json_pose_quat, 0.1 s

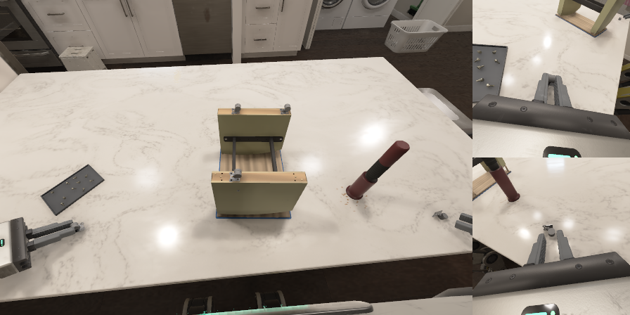R 251 -609 793, 72 48 -50, 56 -83 0, 22. L 305 410 794, 48 -77 -42, -85 -53 0, 13. Base. Head -4 53. Camera 114 -5 1307, 60 -4 -80, -7 -100 0
{"right": {"position": [0.251, -0.609, 0.793], "rotation": [0.146, -0.827, -0.254, -0.480], "gripper": 0.022}, "left": {"position": [0.305, 0.410, 0.794], "rotation": [0.260, 0.737, -0.408, 0.473], "gripper": 0.013}, "base": [0.000, 0.000, 0.000], "head": [-0.069, 0.923]}

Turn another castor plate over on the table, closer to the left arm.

{"left": {"position": [0.305, 0.410, 0.791], "gripper": 0.009}, "head": [-0.069, 0.922]}
